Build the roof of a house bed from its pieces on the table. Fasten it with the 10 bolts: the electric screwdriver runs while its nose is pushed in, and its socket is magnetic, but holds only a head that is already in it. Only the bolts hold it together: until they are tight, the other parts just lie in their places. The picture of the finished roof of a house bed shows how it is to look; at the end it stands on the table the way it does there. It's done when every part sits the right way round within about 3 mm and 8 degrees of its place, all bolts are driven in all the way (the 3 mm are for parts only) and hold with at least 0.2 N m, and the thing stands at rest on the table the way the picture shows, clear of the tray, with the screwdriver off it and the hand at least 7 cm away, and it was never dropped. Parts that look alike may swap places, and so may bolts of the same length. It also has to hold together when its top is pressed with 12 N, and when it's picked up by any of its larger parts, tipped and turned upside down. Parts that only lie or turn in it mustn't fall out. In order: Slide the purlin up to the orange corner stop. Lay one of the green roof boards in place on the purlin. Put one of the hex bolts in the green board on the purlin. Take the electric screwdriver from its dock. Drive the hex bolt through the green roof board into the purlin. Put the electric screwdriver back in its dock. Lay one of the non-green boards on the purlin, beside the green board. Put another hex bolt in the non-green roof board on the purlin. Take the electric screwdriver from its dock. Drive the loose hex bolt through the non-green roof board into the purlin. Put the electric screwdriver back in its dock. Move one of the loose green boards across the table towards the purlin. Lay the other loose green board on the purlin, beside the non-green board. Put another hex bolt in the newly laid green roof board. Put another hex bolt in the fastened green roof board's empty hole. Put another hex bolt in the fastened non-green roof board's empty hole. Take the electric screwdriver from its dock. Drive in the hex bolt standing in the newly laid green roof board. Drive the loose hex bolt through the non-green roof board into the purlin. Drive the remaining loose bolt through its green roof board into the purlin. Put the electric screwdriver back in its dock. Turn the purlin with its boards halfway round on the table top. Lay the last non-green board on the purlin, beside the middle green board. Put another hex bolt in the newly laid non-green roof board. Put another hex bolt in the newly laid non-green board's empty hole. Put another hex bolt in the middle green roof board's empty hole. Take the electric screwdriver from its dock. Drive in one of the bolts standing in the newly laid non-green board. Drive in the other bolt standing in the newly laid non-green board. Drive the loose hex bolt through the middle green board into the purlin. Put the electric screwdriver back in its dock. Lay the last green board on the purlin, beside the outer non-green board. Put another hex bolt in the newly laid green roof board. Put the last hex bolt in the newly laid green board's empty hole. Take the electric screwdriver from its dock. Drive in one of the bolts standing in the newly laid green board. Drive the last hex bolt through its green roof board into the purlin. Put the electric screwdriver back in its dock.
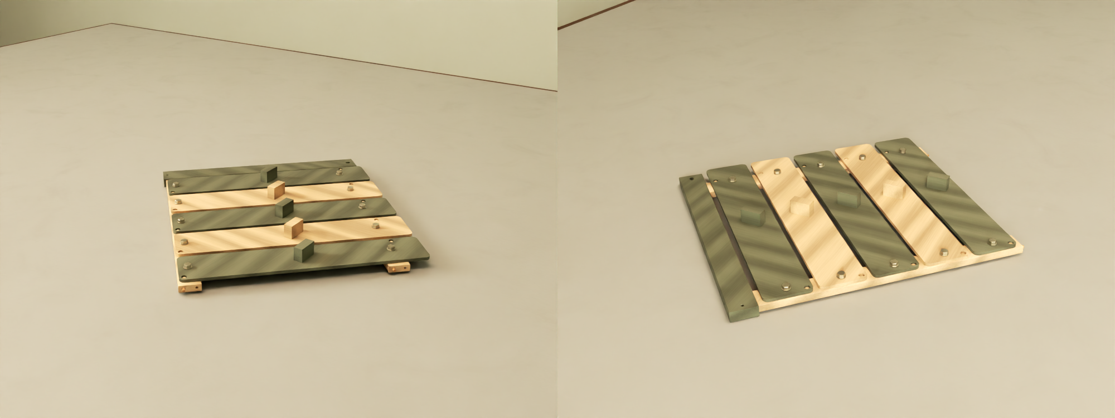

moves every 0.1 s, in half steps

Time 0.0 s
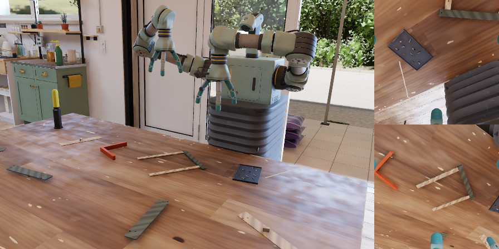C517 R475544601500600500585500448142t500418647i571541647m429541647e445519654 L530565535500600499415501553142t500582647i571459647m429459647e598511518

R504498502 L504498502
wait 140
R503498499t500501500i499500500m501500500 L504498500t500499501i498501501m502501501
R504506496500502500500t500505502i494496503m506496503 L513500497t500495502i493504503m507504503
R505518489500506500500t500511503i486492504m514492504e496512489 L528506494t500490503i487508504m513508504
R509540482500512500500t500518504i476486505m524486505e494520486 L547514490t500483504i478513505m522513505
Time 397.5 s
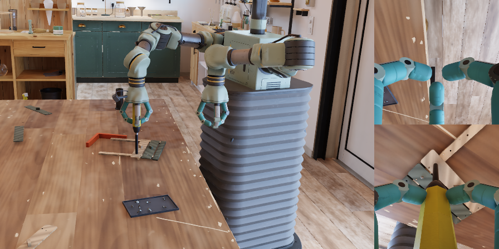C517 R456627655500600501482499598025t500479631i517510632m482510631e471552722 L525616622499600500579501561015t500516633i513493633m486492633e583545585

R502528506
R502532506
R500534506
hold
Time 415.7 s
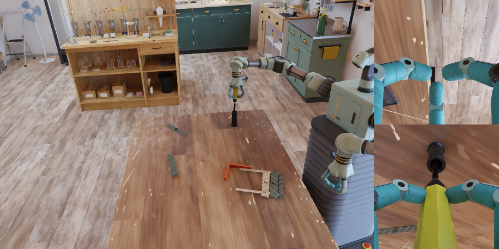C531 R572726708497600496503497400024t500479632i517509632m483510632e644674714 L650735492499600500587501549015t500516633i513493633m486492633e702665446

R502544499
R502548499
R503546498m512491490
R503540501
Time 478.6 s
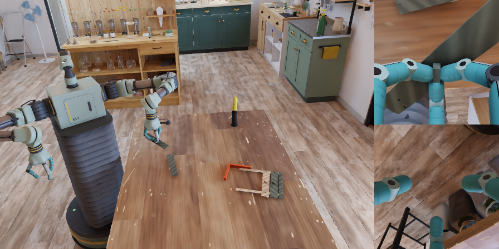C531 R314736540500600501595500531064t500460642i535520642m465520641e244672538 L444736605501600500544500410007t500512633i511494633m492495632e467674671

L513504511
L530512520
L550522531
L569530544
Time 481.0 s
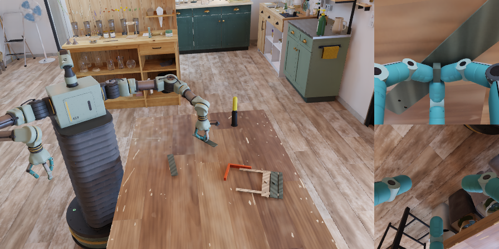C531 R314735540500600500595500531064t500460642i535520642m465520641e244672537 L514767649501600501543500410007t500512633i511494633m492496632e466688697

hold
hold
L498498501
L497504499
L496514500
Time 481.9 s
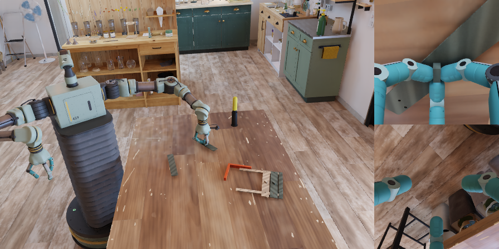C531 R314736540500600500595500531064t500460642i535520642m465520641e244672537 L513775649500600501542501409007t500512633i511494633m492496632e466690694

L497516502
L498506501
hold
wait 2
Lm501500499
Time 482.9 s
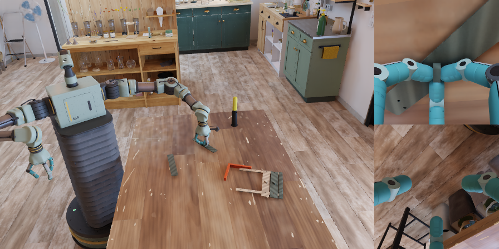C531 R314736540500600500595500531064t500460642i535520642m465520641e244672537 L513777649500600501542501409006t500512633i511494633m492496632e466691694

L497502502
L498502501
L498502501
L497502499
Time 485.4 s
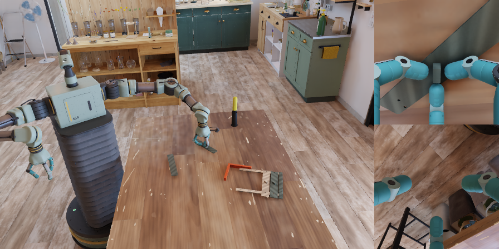C531 R314736540500600500595500531064t500460642i535520642m465520641e244672537 L513779649500600501542501409021t500519633i516490633m484491633e466692693

hold
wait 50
L496488500
L496478500
L496460500500498500500
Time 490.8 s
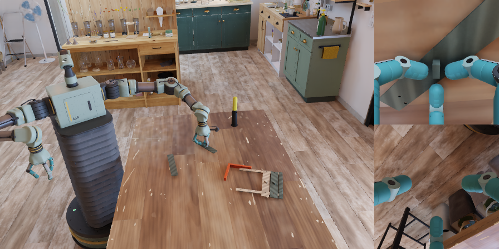C531 R314736540500600500595500531064t500460642i535520642m465520641e244672537 L513776649500600501542501409022t500519633i517490633m484490633e466691694

L494448497500494500500t500502500i502499500m498499500
L481440483500482500500
L466440469500470500500t500503500i503499500m497499500
L448448449500454500500t500504500i503498500m496498500
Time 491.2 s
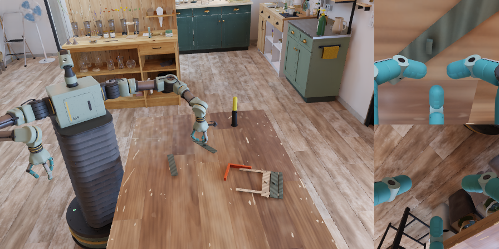C531 R314735540500600500595500531064t500460642i535520642m465520641e244672537 L509766645500600501554501416027t500522633i519489633m481489633e466688696

L434456434500442500500t500503500m497499500
L425464425500434500500t500505500i505497500m495497500
L420468421500430500500t500502500i502499500m498499500
L420468421500428500500t500507500i506497499m494496500
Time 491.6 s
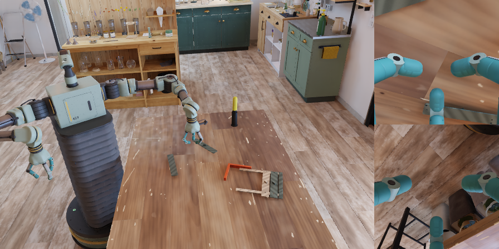C531 R314736540500600500595500531064t500460642i535520642m465520641e244672537 L497761633500600501581500441036t500526633i522487633m477487633e466686694

L421466423500428500500t500502500i502499500m498499500
L423468422500428500500t500507503i507496503m493496503
L424472424500430500500t500504502i505497503m496497503
L430476430500434500500t500507505i506496505m494496505e506494441
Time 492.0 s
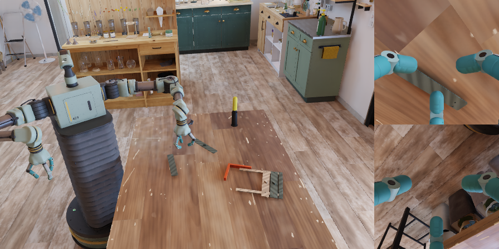C531 R314736540500600500595500531064t500460642i535520642m465520641e244672537 L481755616500600501599500489051t500533635i529483635m471483635e467685686

L438478436500442500500t500504503
L454480452498456501500t500505505i503498504m496498504
L468486468498472501500t500504503m498499502
L483492487500486500500t500502501i501500501
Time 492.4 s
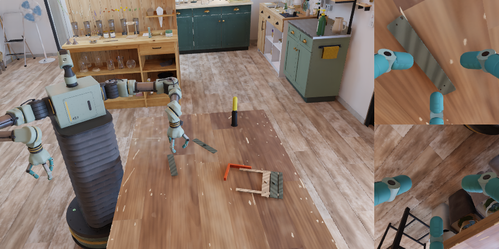C531 R314736540500600501595500531064t500460642i535520642m465520641e244672537 L473752607500600500599500515061t500539640i533481640m467481639e468685678

L494496497500494500500t500499499
L498496501t500499499
hold
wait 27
L498500504
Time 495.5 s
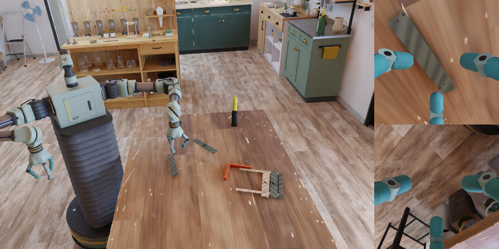C531 R314736540500600500595500531064t500460642i535520642m465520641e244672537 L473752607500600501599500517060t500538639i533481640m467481639e468685677

L491506508
L482516513
L468530521
L459544528
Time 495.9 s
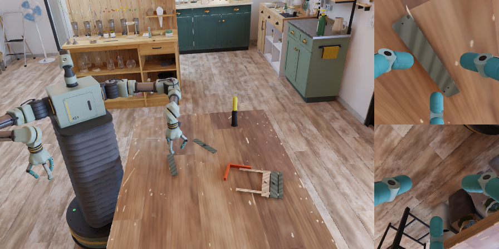C531 R314736540500600501595500531064t500460642i535520642m465520641e244672537 L470755608500600501599500517060t500538639i533481640m467481639e468686679

L458556531
L465560527
L478558517
L487548510
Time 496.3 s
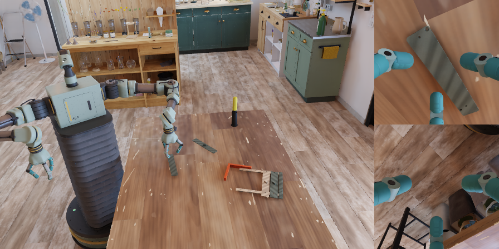C531 R314736540500600500595500531064t500460642i535520642m465520641e244672537 L464766613500600501599500517060t500538639i533481640m467481639e467691682

L495534503
L498522501
L498512501
hold
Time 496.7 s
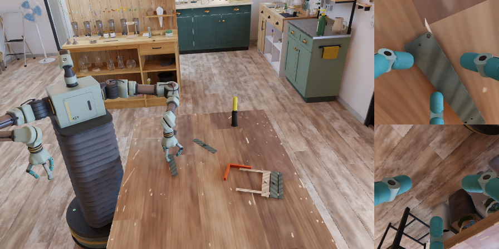C531 R314736540500600501595500531064t500460642i535520642m465520641e244672537 L463772613500600501599500517060t500538639i533481640m467481639e467694682

hold
hold
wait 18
L499500503
L499502503498500501500
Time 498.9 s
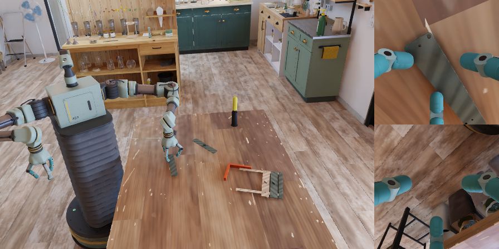C531 R314736540500600500595500531064t500460642i535520642m465520641e244672537 L463772614500600500599500517060t500538639i533481640m467481639e467694682

L500506500
L500508500
L496510500
L491510500
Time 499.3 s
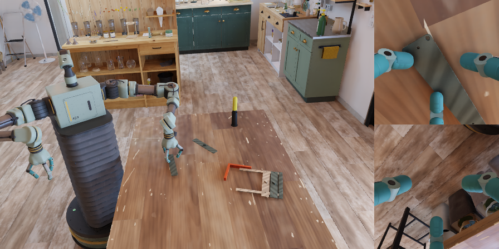C531 R314736540500600500595500531064t500460642i535520642m465520641e244672537 L463774613500600500599501517060t500538639i533481640m467481639e467695682

L488508500
L488508500
L489508501
L491508500
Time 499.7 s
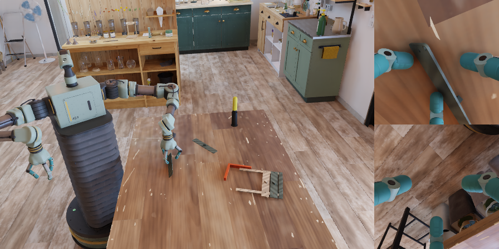C531 R314736540500600500595500531064t500460642i535520642m465520641e244672537 L461776613500600500599500517060t500538639i533481640m467481639e467696681

L493504500
L495500499
L490498499t500496496i496502494m504503494
L486496499t500495497i498501500m502501500
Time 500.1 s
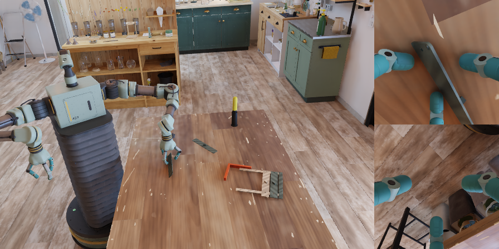C531 R314736540500600500595500531064t500460642i535520642m465520641e244672537 L460777613500600500599500517055t500536637i530482637m469482637e467697681

L481496499t500496500i495503499m505503499
L478494499t500494499i491505498m509505498
L481494499t500494498i491505496m510506496
L486494499t500493497i491505495m509505495
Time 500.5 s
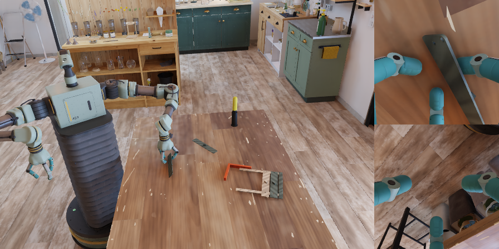C531 R314736540500600500595500531064t500460642i535520642m465520641e244672537 L456776612500600500599500517037t500529635i522487635m478487635e467697680

Lt500493496i490506491m510506491
L496496500t500492493m508505492
Lt500494494
Lt500492497i494503499m506503499
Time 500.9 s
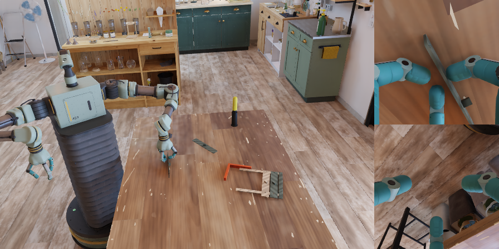C531 R314736540500600500595500531064t500460642i535520642m465520641e244672537 L456776612500600500599500517018t500520629i514492627m487493627e467697680

Lt500493499i494503499m505503500
Li495503500m505503500
Lt500496499i496503499m504502499
Lt500496500i496502500m504502500
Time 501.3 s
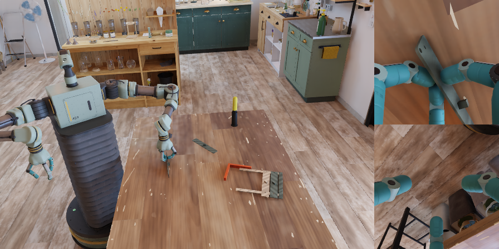C531 R314736540500600500595500531064t500460642i535520642m465520641e244672537 L456776612500600500599500517005t500513628i508496627m492495627e467697680

Lt500496500i497502500
Lt500496500i496502499m504502499
Lt500495499i495503498m505503498
hold
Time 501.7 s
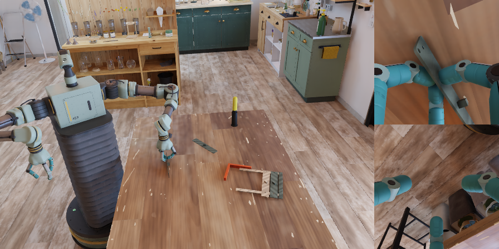C531 R314736540500600500595500531064t500460642i535520642m465520641e244672537 L456776612500600500599500517003t500511630i507495629m493495629e467697680

Lt500495498i494504497m506504497
hold
Lt500494497
Li493504496m507505496
hold
Lt500494497
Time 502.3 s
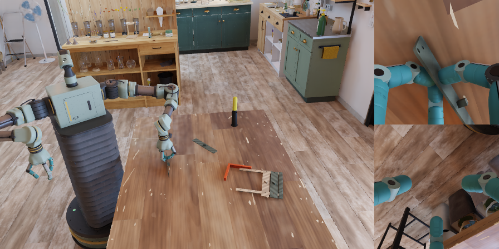C531 R314736540500600501595500531064t500460642i535520642m465520641e244672537 L456776612500600500599500517001t500510630i506495630m494495630e467697680

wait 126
L498500501
L498494501
L500486500
L500472500t500493496i493505495
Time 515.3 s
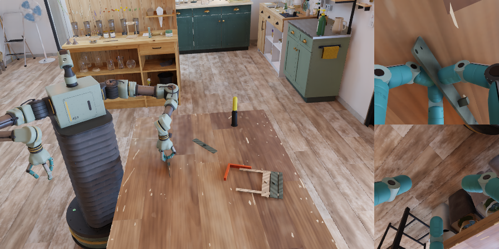C531 R314736540500600501595500531064t500460642i535520642m465520641e244672537 L456775612500600500599500517001t500510630i506495630m494495630e467696680

L498460501500502500500m507505494e503476501
L497450502497512499500
L493446500495526499500
L489448497490542499500
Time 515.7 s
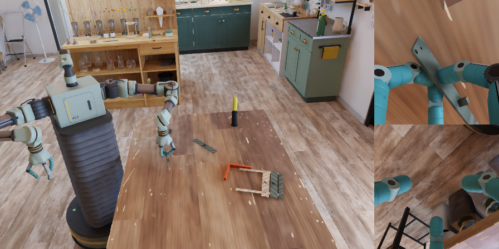C531 R314736540500600501595500531064t500460642i535520642m465520641e244671537 L455767612500600498600500509001t500510631i506495630m494495630e467692681

L485450495486554496500
L484452493483562494500
L483452491482568492500
L483454491482570489500
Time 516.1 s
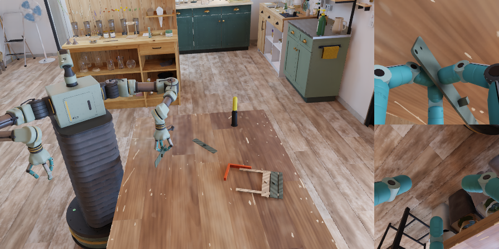C531 R314736540500600501595500531064t500460642i535520642m465520641e244671537 L453759611501599490597497477001t500510631i506495630m494495630e467688686

L481454490484570488500
L482454492483568487500
L482454492484568484500
L482452492483568482500
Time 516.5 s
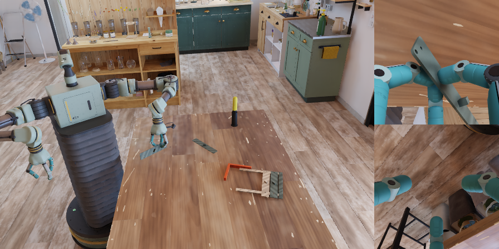C531 R314736540500600501595500531064t500460642i535520642m465520641e244671537 L450750608502597477573483433001t500510631i506495630m494495630e467685690

L481452490484568479500
L481452490483568478500
L483454491483564478500
L484458493484558477500
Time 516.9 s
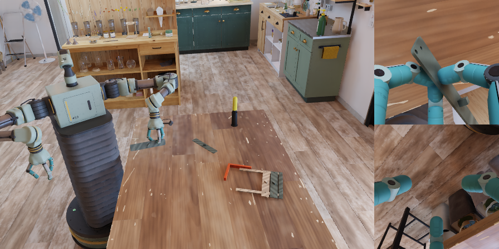C531 R314736540500600501595500531064t500460642i535520642m465520641e244671537 L446741606503594465534467412001t500510631i506495630m494495630e466683694

L488464495488550479500e498484513
Re502504499 L490474499491536484500
L495482499494522490500e499492505
hold
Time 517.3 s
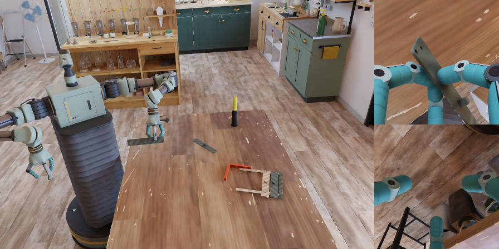C531 R314736540500600501595500531064t500460642i535520642m465520641e244672537 L445736605503591459507459409001t500510631i506495630m494495630e466682696

L498492501499504498500
hold
hold
hold
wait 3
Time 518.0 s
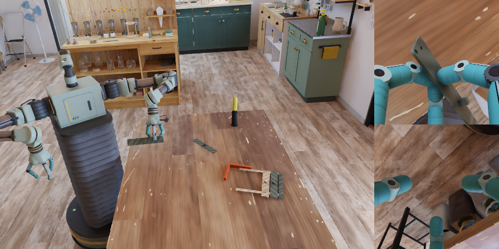C531 R314736540500600500595500531064t500460642i535520642m465520641e244672537 L445736605503591458505458409001t500510631i506495630m494495630e466681696

B498501503
B493503512
B486507526
B477511541
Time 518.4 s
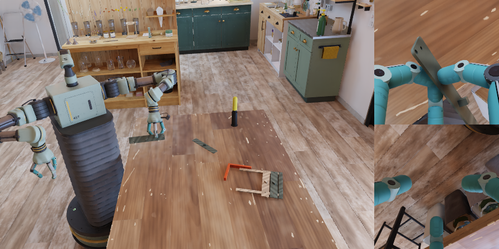C531 R319736543500600501593500536064t500460642i535520642m465520641e248672538 L446736615505591459509459409001t500510631i506495630m494495630e464681705

L500496509 B470514554
B464516564
B461517570
B459518573
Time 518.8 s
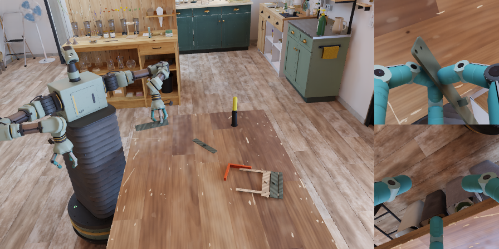C531 R336735559500600500586500551064t500460642i535520642m465520641e267672541 L449736651512591460524458412001t500510631i506495630m494495630e450681745

B459518573
B461517570
B465515564
B470513554
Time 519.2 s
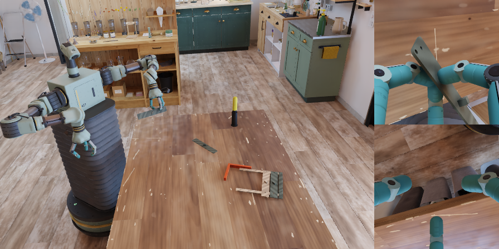C531 R353735584499600500573500569064t500460642i535520642m465520641e289672550 L443736699521591464543458420001t500510631i506495630m494495630e425681786

B477511541
B485508527
B493504513
B497504509
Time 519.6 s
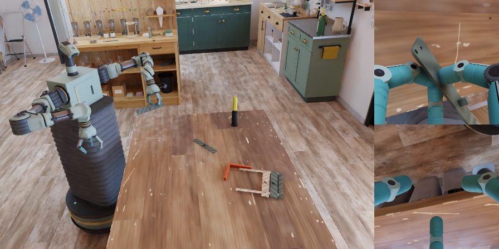C531 R357735592499600500568500574064t500460642i535520642m465520641e298672555 L439736713523591465549458423001t500510631i506495630m494495630e413681802

B497510518
B494519534
B491527548
B488534559
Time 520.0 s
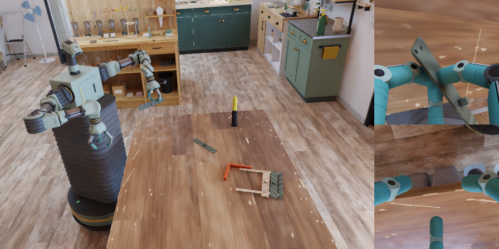C531 R368736602500600501561500579064t500460642i535520642m465520641e312672562 L438736730526591468556459428001t500510631i506495630m494495630e403681819

B486539567
B484541572
B484541574
B485540572
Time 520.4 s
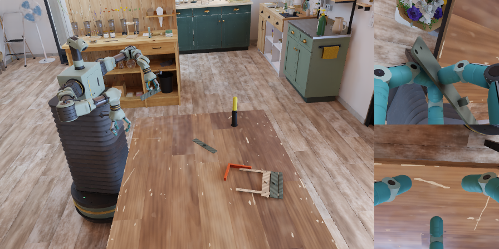C531 R390735640499600500540500591064t500460642i535520642m465520641e341672583 L428736782533591475571458443001t500510631i506495630m494495630e378681854

B486537566
B488532558
B490526547
B493519533
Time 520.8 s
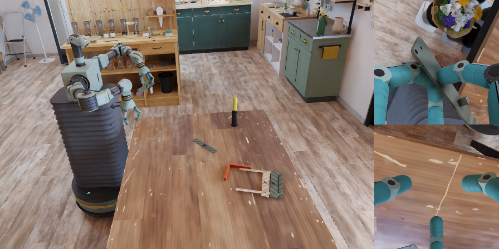C531 R399735668499600500525501597064t500460642i535520642m465520641e362672605 L414736813537591480579458455001t500510631i506495630m494495630e351681878

B497510518
B499504504
B499505494
B498510487
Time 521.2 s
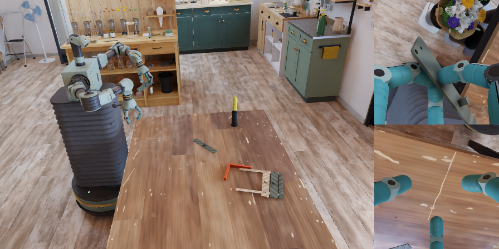C531 R399736670499600500525500597064t500460642i535520642m465520641e364672610 L414735815537591481579459455001t500510631i506495630m494495630e347681882

B497517481
B495523475
B494528469
B493533462
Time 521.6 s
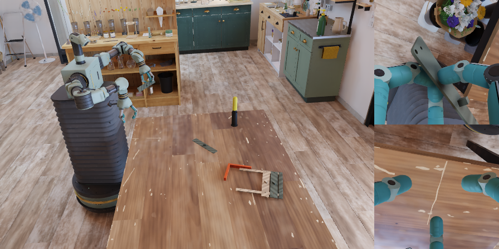C531 R392735674499600500531500595064t500460642i535520642m465520641e353672615 L416736818536591478576458451001t500510631i506495630m494495630e354681888

B493539456
B492544451
B491548446
B491552441
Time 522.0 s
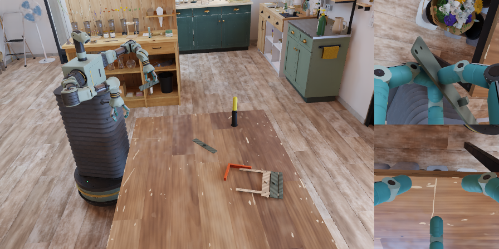C531 R376736681499600500546500589064t500460642i535520642m465520641e331672628 L424736819531591473567459439001t500510631i506495630m494495630e372681898

B491557437
B490561433
B489564429
B489566426
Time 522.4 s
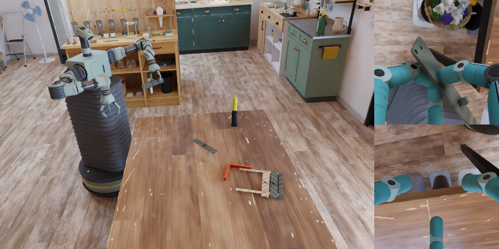C531 R359736695500600500563500577064t500460642i535520642m465520641e305672651 L433736821525591467553458426001t500510631i506495630m494495630e398681908

B489569423
B489571421
B489572419
B489573418
